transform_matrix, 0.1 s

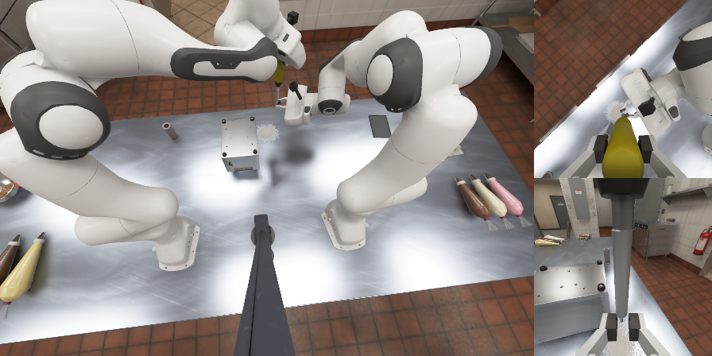R 526 -128 212, 25 96 -15, 97 -25 0, 11. L 530 -122 421, 33 -33 -88, -71 -71 0, 32. Camera -102 -6 889, 39 -4 -92, -11 -99 0
right matrix: 0.033 0.968 0.250 0.526 0.145 -0.252 0.957 -0.128 0.989 0.005 -0.148 0.212; gripper: 0.011
left matrix: 0.626 -0.707 0.331 0.530 -0.625 -0.708 -0.330 -0.122 0.467 0.000 -0.884 0.421; gripper: 0.032

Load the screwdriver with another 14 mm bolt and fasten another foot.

right matrix: 0.035 0.968 0.250 0.525 0.145 -0.253 0.957 -0.132 0.989 0.003 -0.149 0.211; gripper: 0.015
left matrix: 0.626 -0.706 0.330 0.530 -0.624 -0.708 -0.331 -0.122 0.468 0.001 -0.884 0.422; gripper: 0.000
